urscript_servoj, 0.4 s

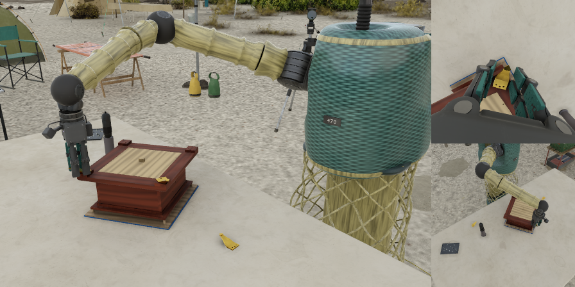R joints 120 48 45 79 -66 -73 38, 853 -463 167, 0 0 -100, -31 -95 0, 38. Torso joints 572. Base. Camera 1361 551 661, -68 -63 -37, -67 74 -1
servoj([2.0893, 0.8314, 0.7866, 1.3784, -1.1496, -1.2801, 0.6667])
rq_move(169)
set_torso([0.572])
set_base([0.000, 0.000, 0.0000])

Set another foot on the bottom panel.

servoj([2.0942, 0.8361, 0.8006, 1.3771, -1.1549, -1.2977, 0.6673])
rq_move(170)
